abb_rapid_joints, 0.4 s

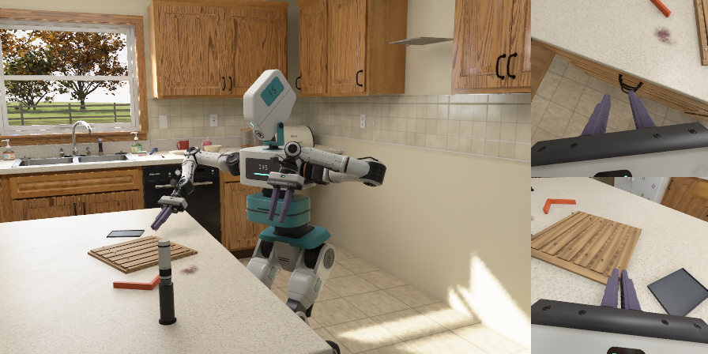R joints 54 98 -78 137 14 -34 -103, 469 -352 54, 83 9 -55, 11 -99 0, 6. L joints 105 69 -80 132 -92 93 62, 419 268 171, 42 0 -91, 0 -100 0, 40. Torso joints 224. Base. Camera 1758 1255 594, -78 -60 -16, -61 79 -1
T_ROB_R: MoveAbsJ [53.5,97.6,-78.4,136.9,14.5,-34.3,-103.5], vmax, fine, tool0;
T_ROB_R: g_MoveTo 6.1;
T_ROB_L: MoveAbsJ [104.9,69.3,-79.8,131.8,-92.3,92.9,61.9], vmax, fine, tool0;
T_ROB_L: g_MoveTo 39.6;
Set_torso [224.4];
Set_base [0.0,0.0,0.0];

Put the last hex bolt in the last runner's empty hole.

T_ROB_R: MoveAbsJ [53.6,97.0,-78.7,136.4,13.2,-34.2,-102.6], vmax, fine, tool0;
T_ROB_R: g_MoveTo 0.0;
